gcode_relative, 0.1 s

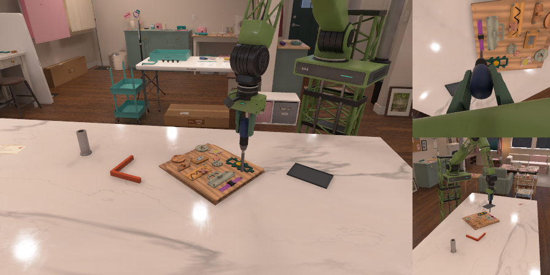R 833 81 199, 0 1 -100, 17 -99 -1, 34. Base. Camera 1478 572 593, -62 -64 -45, -72 69 0

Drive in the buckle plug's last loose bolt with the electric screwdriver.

G91 G1 X2.1 Y-4.4 Z-2.5 A1.3 B0.8 C0.0 S23.7
